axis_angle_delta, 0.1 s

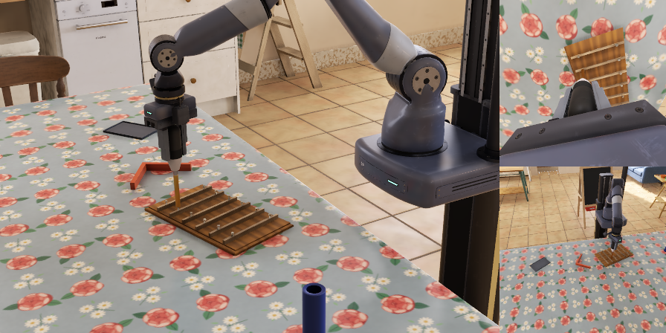R 600 -151 162, 0 0 -100, -95 -31 0, 36. Base. Camera 1099 1287 773, -39 -83 -40, -90 44 -3

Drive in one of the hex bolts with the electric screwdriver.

position: 0.1 0.0 0.6; gripper: 0.0
base: 0.0 0.0 0.0
